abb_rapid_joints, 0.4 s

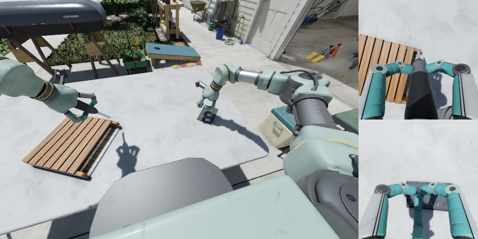R joints 85 50 -97 81 -101 76 -101, 572 -291 834, 10 29 -95, 32 -92 -25, 10, tips 0 -13 132, 11 6 133, -11 7 132. L joints 99 58 -90 115 -124 88 -38, 535 257 997, 41 -16 -90, 25 -93 28, 27, tips 0 24 132, 17 -9 132, -19 -10 133. Torso joints 323. Base. Head -15 50. Camera 100 -20 1352, 61 -16 -77, -26 -97 0
T_ROB_R: MoveAbsJ [84.7,50.0,-97.3,81.4,-100.8,76.0,-101.1], vmax, fine, tool0;
T_ROB_R: g_MoveTo 9.7;
T_ROB_R: Set_thumb [0.0,-12.6,132.4];
T_ROB_R: Set_index [11.2,6.4,133.1];
T_ROB_R: Set_middle [-11.3,6.6,132.5];
T_ROB_L: MoveAbsJ [99.5,57.9,-90.4,114.8,-124.1,87.5,-38.4], vmax, fine, tool0;
T_ROB_L: g_MoveTo 27.1;
T_ROB_L: Set_thumb [0.0,23.9,132.3];
T_ROB_L: Set_index [17.0,-9.3,132.5];
T_ROB_L: Set_middle [-19.0,-10.0,132.7];
Set_torso [323.0];
Set_base [0.0,0.0,0.0];
Set_head [-15.0,50.5];

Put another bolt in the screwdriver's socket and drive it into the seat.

T_ROB_R: MoveAbsJ [88.4,42.0,-106.7,68.1,-108.8,86.0,-101.7], vmax, fine, tool0;
T_ROB_R: g_MoveTo 10.2;
T_ROB_R: Set_index [11.3,6.3,133.0];
T_ROB_R: Set_middle [-10.5,6.4,132.9];
T_ROB_L: MoveAbsJ [95.3,65.0,-90.9,114.5,-124.1,78.5,-49.8], vmax, fine, tool0;
T_ROB_L: g_MoveTo 12.2;
T_ROB_L: Set_thumb [0.0,8.5,122.5];
T_ROB_L: Set_index [0.1,2.9,119.5];
T_ROB_L: Set_middle [-0.8,2.9,118.6];
Set_base [0.0,-0.1,0.0];
Set_head [-14.9,50.5];
